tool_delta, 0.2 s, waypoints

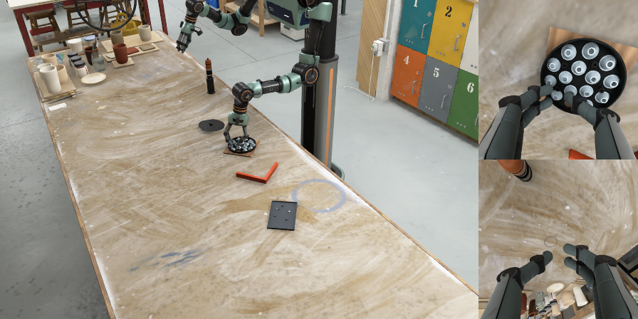R -347 853 2279, -37 93 -8, -36 -22 -91, 16, tips 0 -17 146, 12 16 147, -12 16 147. L -83 1067 1685, -20 98 -7, 97 19 -14, 16, tips 0 17 145, 12 -16 146, -12 -16 146. Base. Camera 1108, -3 57 82, 100 6 0

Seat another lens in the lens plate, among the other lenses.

R500500500500500500501t500500500i500500500m500500500 L501500501500500500500t500500500i500501500m500500500 B500500500
